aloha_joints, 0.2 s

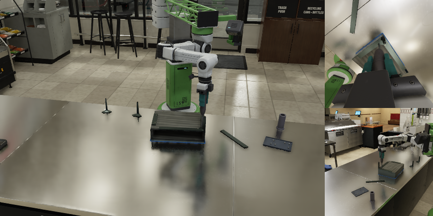R joints 67 98 -87 103 98 -91 -5, 837 -208 238, 1 0 -100, 66 -75 0, 32. Torso joints 355. Base. Camera 2193 -878 965, -85 27 -45, 31 95 -1
[1.163, 1.709, -1.516, 1.793, 1.717, -1.588, -0.080, 0.34, 0.355, 0.000, 0.000, 0.000]

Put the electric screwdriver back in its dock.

[1.134, 1.729, -1.482, 1.810, 1.746, -1.613, -0.060, 0.00, 0.355, 0.000, 0.000, 0.000]
